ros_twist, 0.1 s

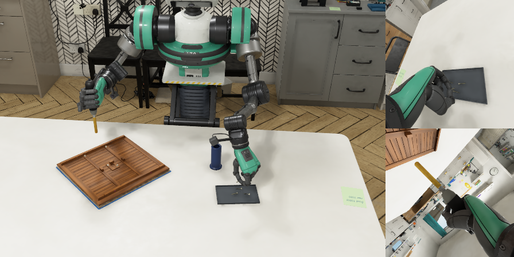R 548 -382 284, 48 -87 -4, 85 48 -24, 0, tips 36 65 102, 20 37 70, 5 35 70, -9 29 69, -21 28 68. L 636 217 41, -17 -13 -98, -75 -62 22, 0, tips 18 -39 106, 19 -52 108, 7 -45 63, -11 -42 57, -22 -41 52. Base. Camera 1855 156 1027, -84 -7 -53, -9 100 0

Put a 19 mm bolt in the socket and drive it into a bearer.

right_twist: {linear: {x: 0.000, y: 0.000, z: 0.000}, angular: {x: 0.00, y: 0.00, z: 0.00}}
right_gripper: {position: 0.000}
right_thumb: {thumb_x: 0.000, thumb_y: 0.000, thumb_z: 0.000}
right_index: {index_x: 0.000, index_y: 0.000, index_z: 0.000}
right_middle: {middle_x: 0.000, middle_y: 0.000, middle_z: 0.000}
right_ring: {ring_x: 0.000, ring_y: 0.000, ring_z: 0.000}
right_little: {little_x: 0.000, little_y: 0.000, little_z: 0.000}
left_twist: {linear: {x: -0.001, y: 0.006, z: -0.001}, angular: {x: 0.00, y: -0.02, z: 0.28}}
left_gripper: {position: 0.000}
left_thumb: {thumb_x: 0.000, thumb_y: 0.000, thumb_z: 0.000}
left_index: {index_x: 0.000, index_y: 0.000, index_z: 0.000}
left_middle: {middle_x: 0.000, middle_y: 0.000, middle_z: 0.000}
left_ring: {ring_x: 0.000, ring_y: 0.000, ring_z: 0.000}
left_little: {little_x: 0.000, little_y: 0.000, little_z: 0.000}
cmd_vel: {linear: {x: 0.000, y: 0.000}, angular: {z: 0.00}}
